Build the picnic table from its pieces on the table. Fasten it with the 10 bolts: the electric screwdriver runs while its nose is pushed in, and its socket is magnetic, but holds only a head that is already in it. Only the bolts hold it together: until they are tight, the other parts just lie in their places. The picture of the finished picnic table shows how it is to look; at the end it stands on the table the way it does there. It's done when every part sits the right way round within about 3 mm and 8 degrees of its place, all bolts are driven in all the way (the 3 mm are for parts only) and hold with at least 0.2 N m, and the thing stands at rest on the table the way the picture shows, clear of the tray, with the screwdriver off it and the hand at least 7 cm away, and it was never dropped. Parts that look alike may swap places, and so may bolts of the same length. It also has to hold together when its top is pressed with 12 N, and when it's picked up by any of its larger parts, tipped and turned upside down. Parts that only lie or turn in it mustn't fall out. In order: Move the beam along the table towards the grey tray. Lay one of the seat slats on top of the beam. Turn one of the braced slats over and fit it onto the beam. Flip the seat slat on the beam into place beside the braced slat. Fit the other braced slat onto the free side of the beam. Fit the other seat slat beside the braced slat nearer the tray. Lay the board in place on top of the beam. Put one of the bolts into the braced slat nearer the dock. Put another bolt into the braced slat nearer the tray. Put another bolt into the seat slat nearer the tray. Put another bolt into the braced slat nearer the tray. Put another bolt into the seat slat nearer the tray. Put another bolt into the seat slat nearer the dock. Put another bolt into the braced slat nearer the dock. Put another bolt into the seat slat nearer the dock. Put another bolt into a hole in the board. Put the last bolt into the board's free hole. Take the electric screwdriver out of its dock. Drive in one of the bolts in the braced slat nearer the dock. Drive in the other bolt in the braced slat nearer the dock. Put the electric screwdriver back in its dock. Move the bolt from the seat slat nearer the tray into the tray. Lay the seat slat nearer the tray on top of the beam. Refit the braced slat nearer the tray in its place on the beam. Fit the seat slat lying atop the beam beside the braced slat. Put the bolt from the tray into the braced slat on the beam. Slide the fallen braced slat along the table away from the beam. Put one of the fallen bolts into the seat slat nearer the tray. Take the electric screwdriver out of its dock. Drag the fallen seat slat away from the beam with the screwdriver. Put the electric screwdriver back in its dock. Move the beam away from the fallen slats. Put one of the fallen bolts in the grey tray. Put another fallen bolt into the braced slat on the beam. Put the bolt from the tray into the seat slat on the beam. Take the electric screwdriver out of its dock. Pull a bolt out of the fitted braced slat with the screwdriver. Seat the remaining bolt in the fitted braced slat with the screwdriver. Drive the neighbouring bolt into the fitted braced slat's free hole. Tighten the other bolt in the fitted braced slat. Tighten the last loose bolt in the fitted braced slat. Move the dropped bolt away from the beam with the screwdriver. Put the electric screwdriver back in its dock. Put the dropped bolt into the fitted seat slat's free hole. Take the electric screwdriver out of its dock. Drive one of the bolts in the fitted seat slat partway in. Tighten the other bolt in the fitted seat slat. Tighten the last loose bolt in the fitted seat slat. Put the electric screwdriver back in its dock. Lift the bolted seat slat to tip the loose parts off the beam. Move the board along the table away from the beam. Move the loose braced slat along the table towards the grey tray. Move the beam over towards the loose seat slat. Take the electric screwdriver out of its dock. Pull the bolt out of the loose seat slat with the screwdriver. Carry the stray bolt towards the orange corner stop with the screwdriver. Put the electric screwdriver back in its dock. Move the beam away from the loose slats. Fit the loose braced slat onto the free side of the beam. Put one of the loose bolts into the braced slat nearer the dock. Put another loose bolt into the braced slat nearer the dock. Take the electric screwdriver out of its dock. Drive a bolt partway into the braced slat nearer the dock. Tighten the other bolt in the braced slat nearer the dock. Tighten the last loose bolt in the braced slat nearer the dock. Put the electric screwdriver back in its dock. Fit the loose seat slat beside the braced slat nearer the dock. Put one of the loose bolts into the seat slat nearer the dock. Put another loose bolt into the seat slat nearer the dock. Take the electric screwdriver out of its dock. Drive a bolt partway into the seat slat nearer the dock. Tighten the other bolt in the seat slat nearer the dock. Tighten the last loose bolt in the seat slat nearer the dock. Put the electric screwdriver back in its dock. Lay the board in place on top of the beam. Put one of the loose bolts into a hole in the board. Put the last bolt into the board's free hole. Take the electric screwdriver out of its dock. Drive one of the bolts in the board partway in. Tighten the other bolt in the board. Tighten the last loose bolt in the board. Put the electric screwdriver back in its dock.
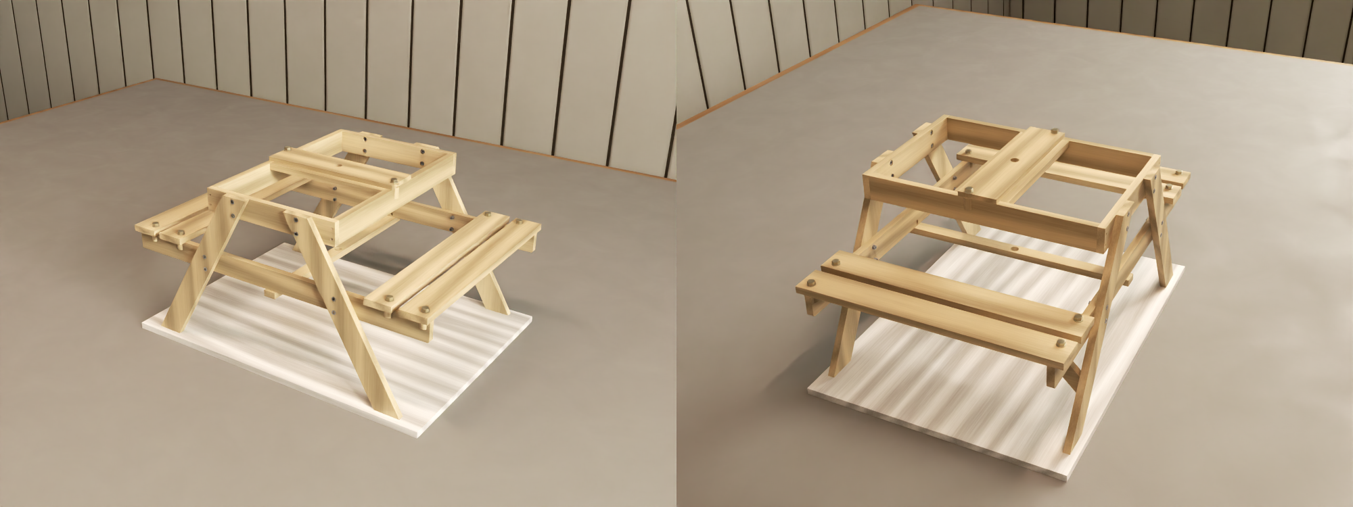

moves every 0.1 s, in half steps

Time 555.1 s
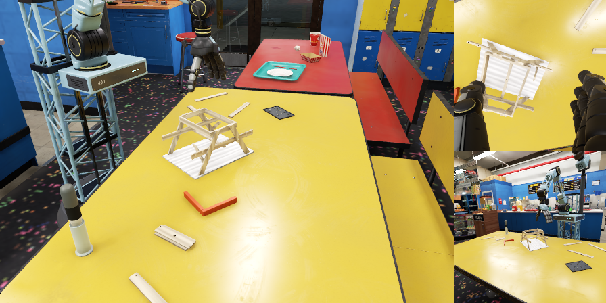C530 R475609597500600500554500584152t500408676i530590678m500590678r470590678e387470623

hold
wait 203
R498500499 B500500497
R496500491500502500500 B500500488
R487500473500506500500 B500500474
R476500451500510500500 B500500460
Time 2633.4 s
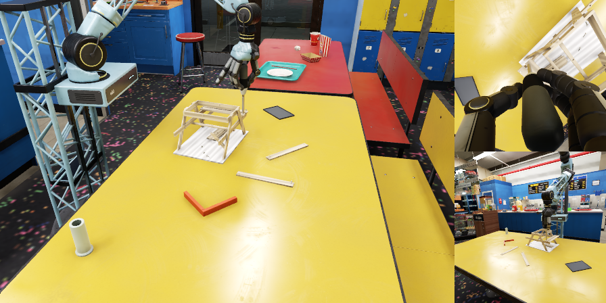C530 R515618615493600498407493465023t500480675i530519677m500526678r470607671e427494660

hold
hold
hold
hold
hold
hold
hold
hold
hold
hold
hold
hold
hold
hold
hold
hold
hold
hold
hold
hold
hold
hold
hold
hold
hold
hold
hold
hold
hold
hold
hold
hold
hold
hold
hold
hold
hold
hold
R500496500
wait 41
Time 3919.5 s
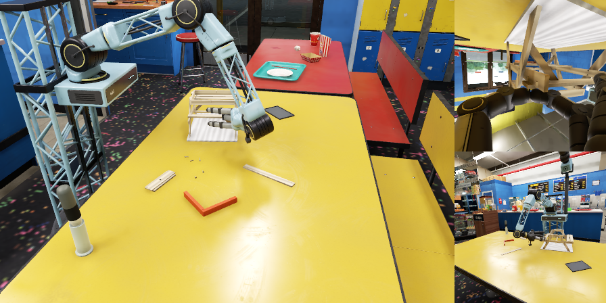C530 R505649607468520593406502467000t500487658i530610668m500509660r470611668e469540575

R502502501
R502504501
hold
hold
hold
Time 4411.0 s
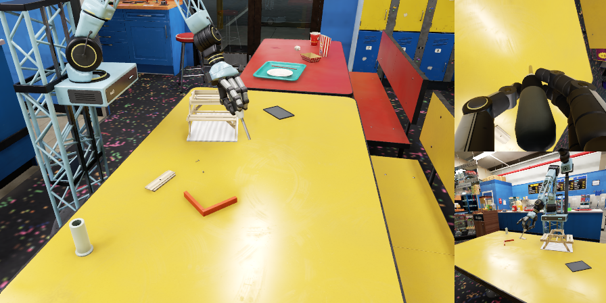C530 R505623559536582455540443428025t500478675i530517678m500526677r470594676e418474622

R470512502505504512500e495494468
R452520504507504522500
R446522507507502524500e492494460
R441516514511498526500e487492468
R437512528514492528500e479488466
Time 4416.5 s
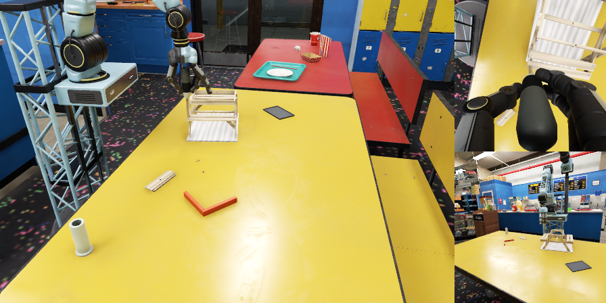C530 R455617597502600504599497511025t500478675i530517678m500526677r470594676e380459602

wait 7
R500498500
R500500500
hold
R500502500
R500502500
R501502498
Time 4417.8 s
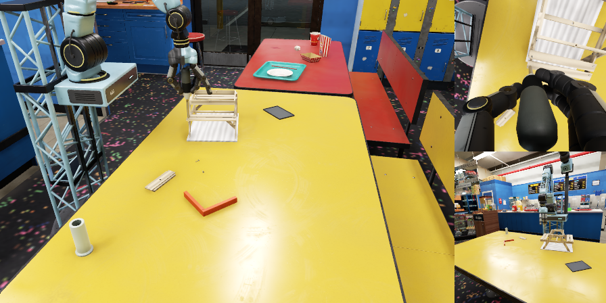C530 R455618597502600504599497511025t500478675i530517678m500526677r470594676e381459602

R501502498498502499500t500524489
R497502501498514499500
R495502502500528500500
R495502502500536500500
R497502501500538500500
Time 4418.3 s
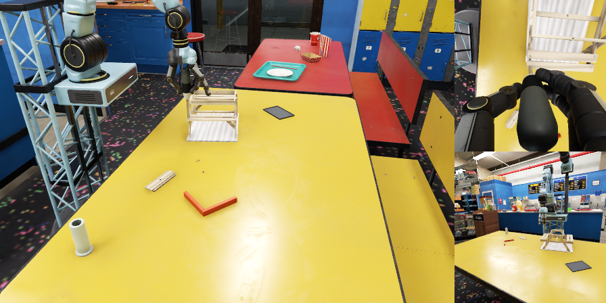C530 R455618597503600503600497497025t500478675i530517678m500526677r470594676e380459602

R496500503500538500500
R497500501500536500500
R497502501500536500500
R497502501500532500500
R500502500500506500500
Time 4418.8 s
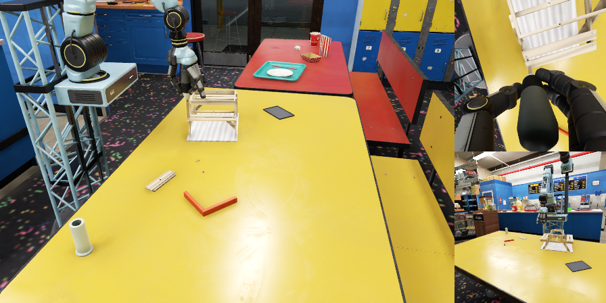C530 R454618597504600501592497460025t500478675i530517678m500526677r470594676e379459603

R501502498500478500500
R504502497500464500500
R504502497500462500500
R504502497500462500500
R504502497500462500500
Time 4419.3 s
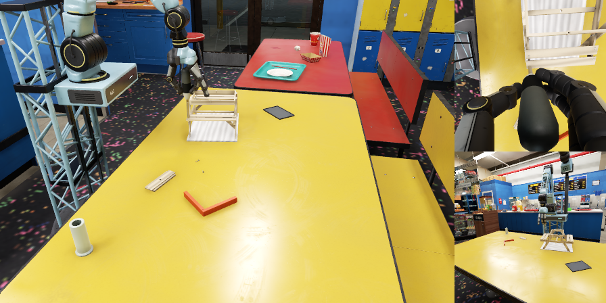C530 R455618597504600503599497484025t500478675i530517678m500526677r470594676e380459602

R503502499500462500500
R503502499500462500500
R503502499500464500500
R503502499500464500500
R504502500500462500500
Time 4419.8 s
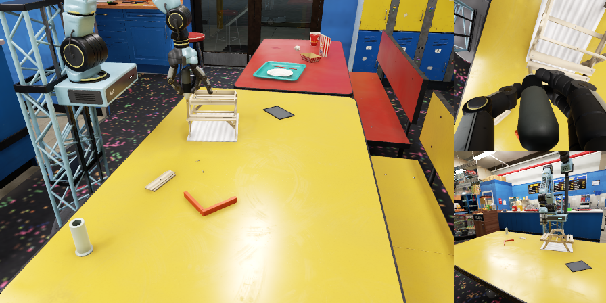C530 R456618597503600504598497518025t500478675i530517678m500526677r470594676e381459601

R504500500498462499500
R504500500498462499500
R504500502500462500500
R504498500500464500500
R504498500500470500500
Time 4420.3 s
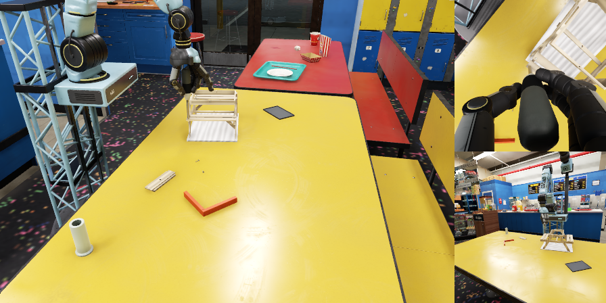C530 R457618597501600504584497554025t500478675i530517678m500526678r470594676e383460600

R500498500500494500500
R498498499500522500500
R496498500500536500500
R496500500500538500500
R496500500500536500500
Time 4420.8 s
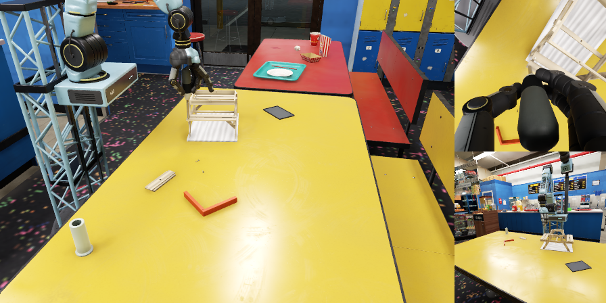C530 R456618597502600504592497540025t500478675i530517678m500526677r470594676e383459601

R496500498500536500500
R496500498500536500500
R496500500500534500500
R497500501500522500500
hold
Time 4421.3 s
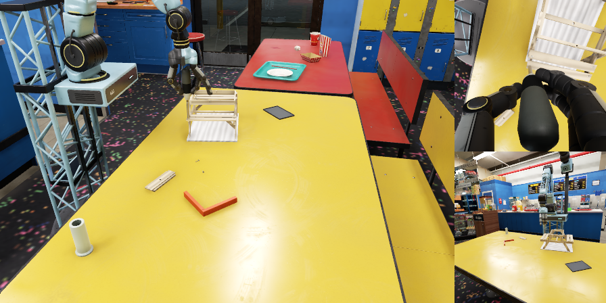C530 R456618597503600503599497511025t500478675i530517678m500526677r470594676e382459602

R498500499
hold
hold
hold
hold
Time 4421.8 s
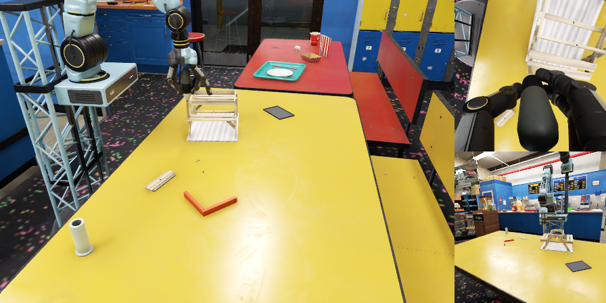C530 R455618597503600503599497511025t500478675i530517678m500526677r470594676e381459602

hold
hold
hold
hold
hold
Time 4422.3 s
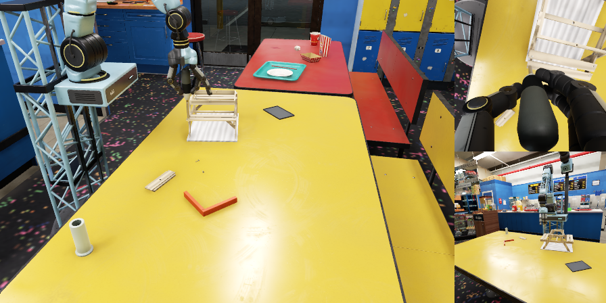C530 R455618597503600503599497511025t500478675i530517678m500526677r470594676e381459602

hold
hold
hold
hold
hold
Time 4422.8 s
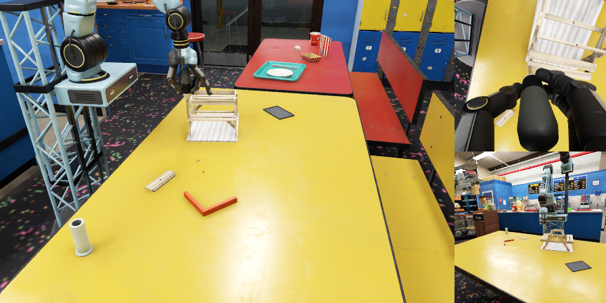C530 R455618597503600503599497511025t500478675i530517678m500526677r470594676e381459602

hold
hold
R500502500
R500506500
hold
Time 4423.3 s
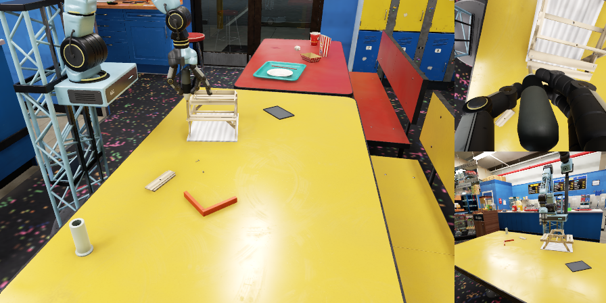C530 R455619597503600503599497511025t500478675i530517678m500526677r470594676e382459601

R500504500
R500504500
R500506500
R500506500
R500506500
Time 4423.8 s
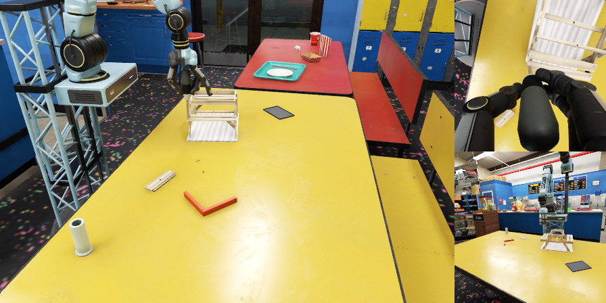C530 R456619597503600504599497511025t500478675i530517678m500526677r470594676e382459601

hold
R500506500
hold
R498506499
hold
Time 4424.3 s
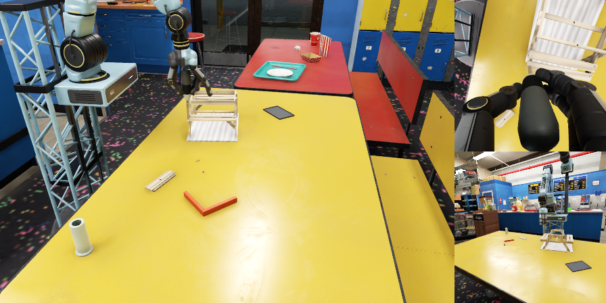C530 R456619597503600504599497511025t500478675i530517678m500526677r470594676e382459601

R500508500
hold
hold
hold
hold
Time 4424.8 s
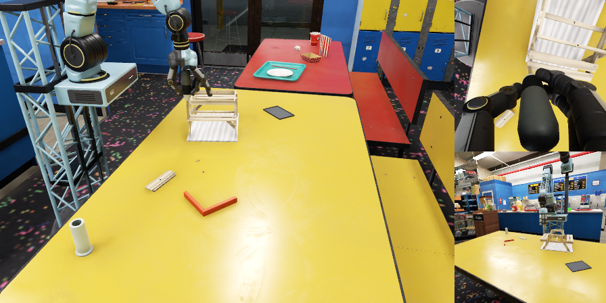C530 R456620597503600504599497511025t500478675i530517678m500526677r470594676e383459601

R500506500
hold
R500508500
hold
hold
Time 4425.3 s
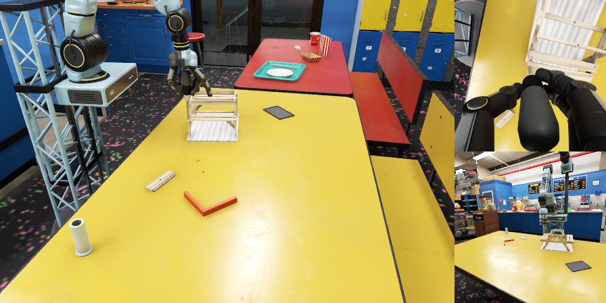C530 R456620597503600504599497511025t500478675i530517678m500526677r470594676e383459601

hold
hold
hold
hold
hold
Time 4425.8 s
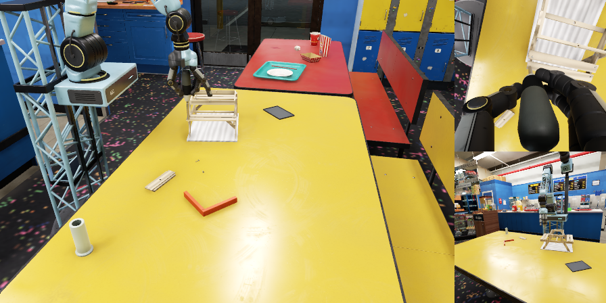C530 R455620597503600504599497512025t500478675i530517678m500527677r470594676e383460601

hold
hold
hold
hold
hold
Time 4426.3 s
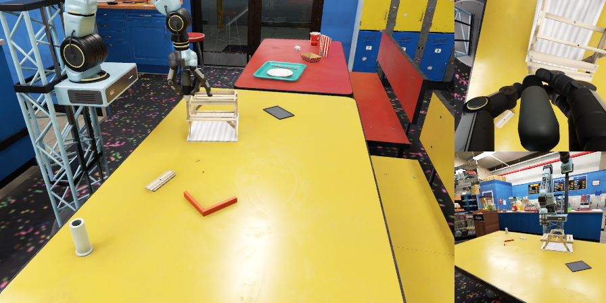C530 R456620597503600504599497511025t500478675i530517678m500526677r470594676e383460601

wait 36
Ri500478490
hold
hold
hold
R498502499
R499498497500500500500
R499498488508500502500
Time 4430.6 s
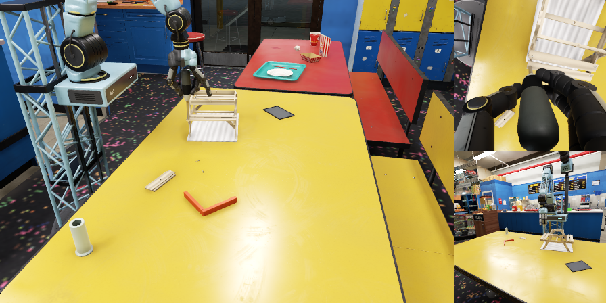C530 R455619596503600504599497511025t500478675i530517678m500526677r470594676e382459601

R503504474520500504500
R505510462529500504500
R506512455535500503500e543516448
R506514455537500504500
R507518454538500505500
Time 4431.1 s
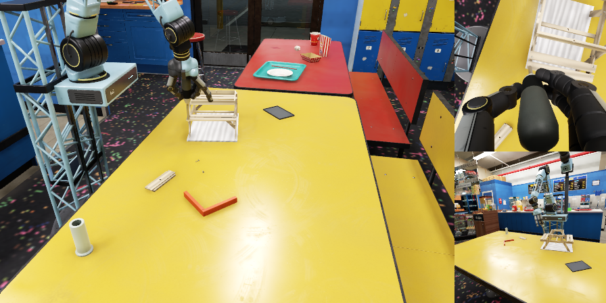C530 R456621588500595530599497511025t500478675i530517678m500526677r470594676e391463590

R505512466528500503500
R501502485513500500500
R498488504500500500500t500524490
R499478511494502499500
R500480509492502498500
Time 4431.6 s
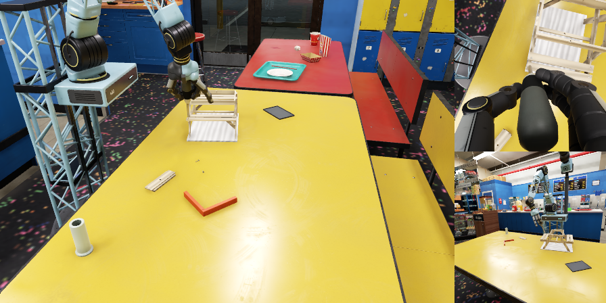C530 R457620585499592540599497510025t500478675i530517678m500526677r470594676e394464584

R500490504496500500500
hold
hold
hold
hold
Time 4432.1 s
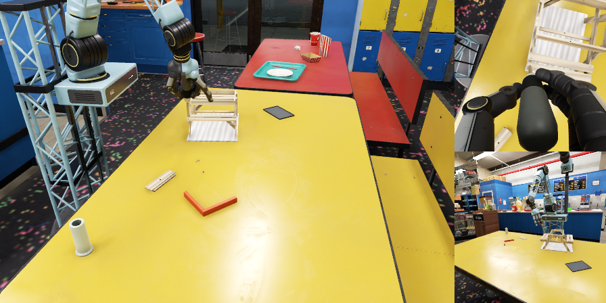C530 R457619585499592538599497510025t500478675i530517678m500526677r470594676e392464586

hold
hold
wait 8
R497496496
R496492491500502500500
R490488476497506501500
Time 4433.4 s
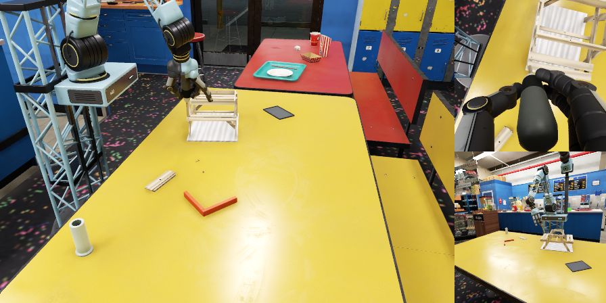C530 R456618584499592538600497509025t500478675i530517678m500526677r470594676e392464586

R480488457497510501500
R470488438496514503500
R466490420495516504500
R464492410494518503500
R463494408494520503500
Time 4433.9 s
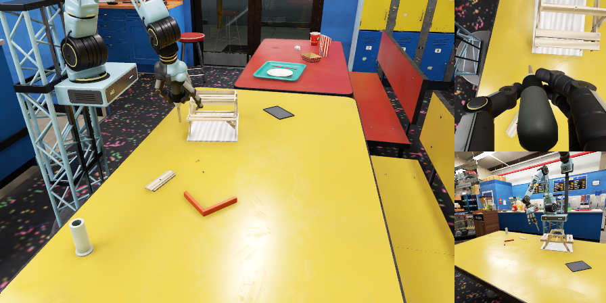C530 R448616564503594534600499494025t500478675i530517678m500526677r470594676e387462584

R461496407494520503500
R461498407494520503500
R460498409493522505500
R460496410491522504500
R460494409491520504500
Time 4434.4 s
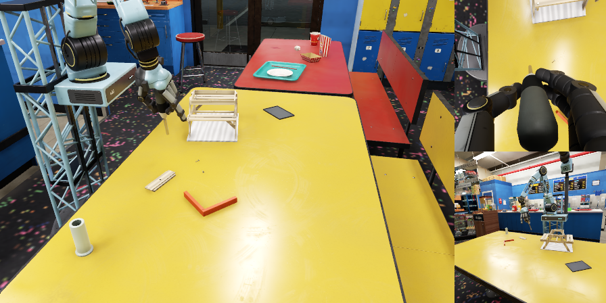C530 R439616542506596528597501476025t500478675i530517678m500526677r470594676e384463579

R461492407494520503500
R462492405494520503500
R461494407493520505500
R459496408491520504500
R459494408492520502500
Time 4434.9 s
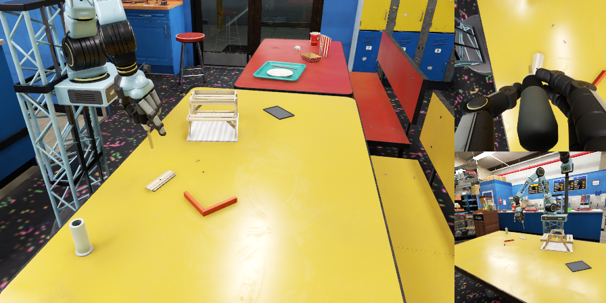C530 R428615516507597521591503458025t500478675i530517678m500526677r470594676e384465572

R460492406494520503500
R461494407493520505500
R464494406491520504500
R463492408492522502500
R460492409494522503500
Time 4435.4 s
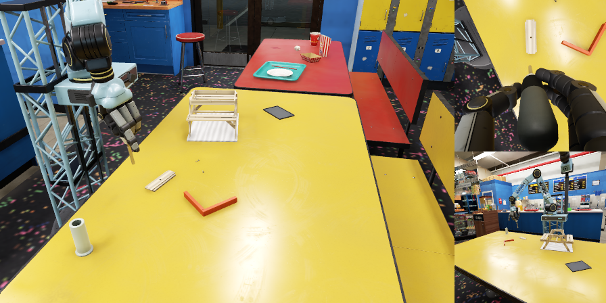C530 R416613488508599513579502439025t500478675i530517678m500526677r470594676e386468563

R459494408494520503500
R458494409492520502500
R460494410491520504500
R462494409491520504500
R465498409492520502500
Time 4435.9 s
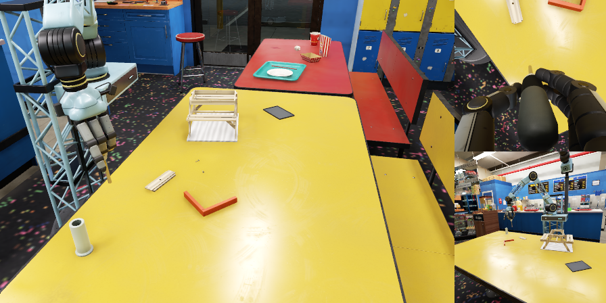C530 R406612463506600506566501425025t500478675i530517678m500526677r470594676e388474552

R462498409492522502500
R462494409494522503500
R463494412494520503500
R465498418492518502500
R469504431492514502500
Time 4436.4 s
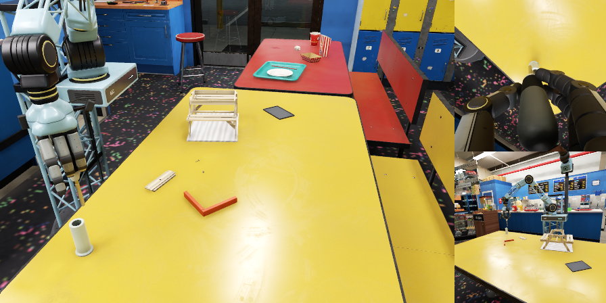C530 R396612441504600501552498415025t500478675i530517678m500526677r470594676e389482539

R479508450495510502500
R489512469497506501500i500479491
R495510488497504501500
R498504499t500524489
hold
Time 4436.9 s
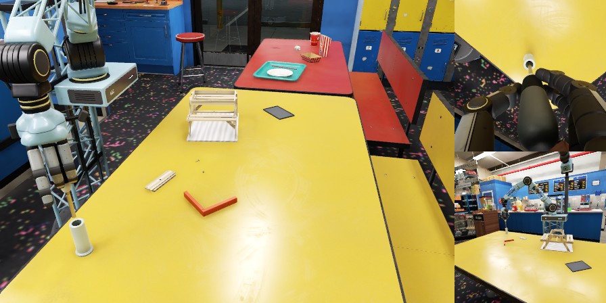C530 R393615433503600498547497412025t500478675i530517678m500526677r470594676e390486534

R500498500
hold
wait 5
R499498502
R499500502
R499504502
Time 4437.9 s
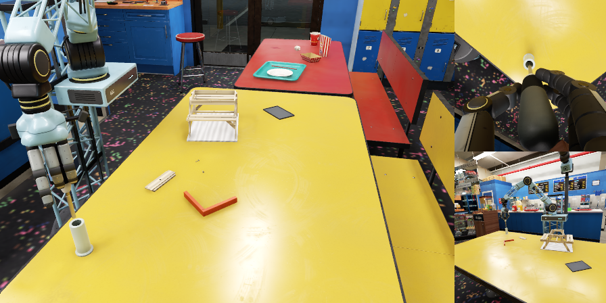C530 R393615433503600498547497412025t500478675i530517678m500526677r470594676e390486534

R499514502501500498500
R499522502
R499534502499500497500
R501546503
R502560501
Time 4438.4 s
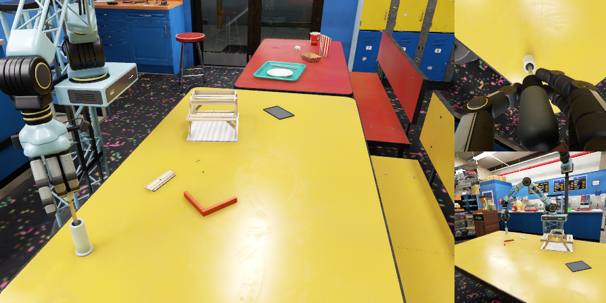C530 R393622433504600498547496412025t500478675i530517678m500526677r470594676e390489530

R502566501
R501562503
R499552502
R499540502
R499528502
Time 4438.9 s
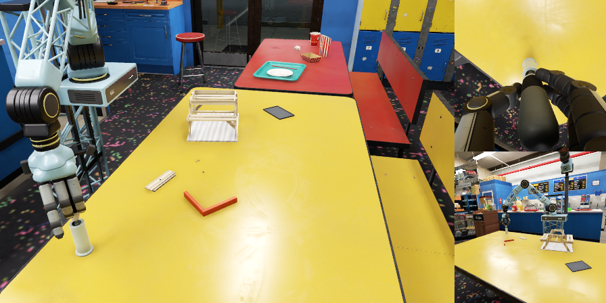C530 R393639434504600498547496412025t500478675i530517678m500526677r470594676e392496524

R499514502
R499506502
hold
R500498500
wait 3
R499498502
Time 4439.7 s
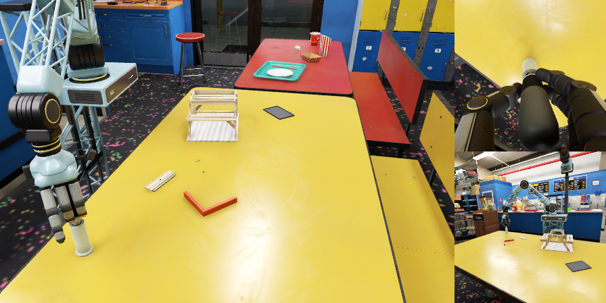C530 R393642434504600497547496412025t500478675i530517678m500526677r470594676e392497523

R499500502
R500502500
R500504500
R500504500
R499502502
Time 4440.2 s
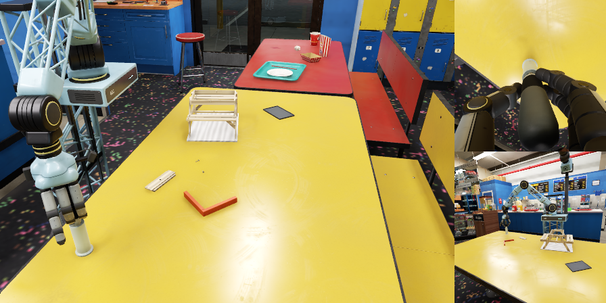C530 R393644434504600497547496412025t500478675i530517678m500526677r470594676e392498522

R500502500
hold
R499502502
R499502502
R500498500
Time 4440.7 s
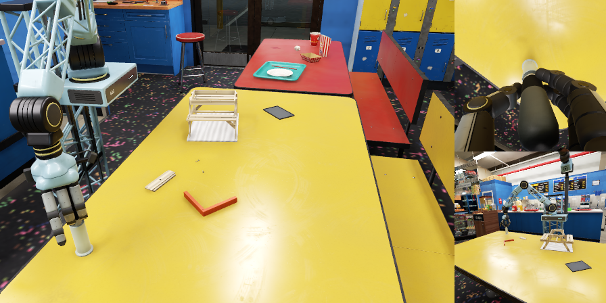C530 R393644434504600497547496412025t500478675i530517678m500526677r470594676e392498522

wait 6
Rt500521492i500482493m500483495
R497498501t500509497i500492497m500493498
Rt500499500i500500501m500500501
Ri500501500m500501500
R499500502
